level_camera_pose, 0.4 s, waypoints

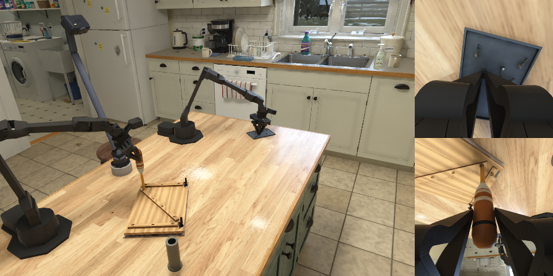R -312 588 1055, 42 86 28, -54 -1 84, 31. L 275 769 1613, 0 100 0, -50 0 86, 2. Camera 784, -2 44 90, 100 5 0
R422647514542586528446499584031 L569692653500600500450500586002

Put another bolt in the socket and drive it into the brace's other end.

R421647515543586528446499584027 L569692653500600500450500586000
